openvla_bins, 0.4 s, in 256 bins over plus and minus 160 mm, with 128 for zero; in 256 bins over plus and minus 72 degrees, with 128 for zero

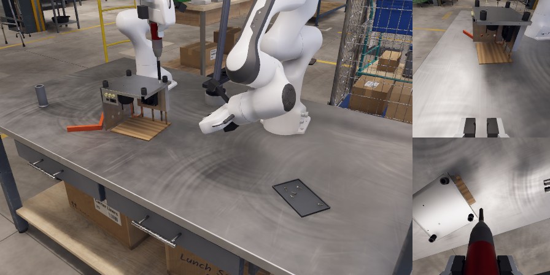R -158 -337 1132, 1 88 48, 55 40 -73, 34. L 11 -62 1106, -72 15 67, 56 -45 70, 12. Camera 1408, 0 -88 -48

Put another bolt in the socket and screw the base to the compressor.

87 101 179 128 113 120 1 178 158 113 116 137 106 38
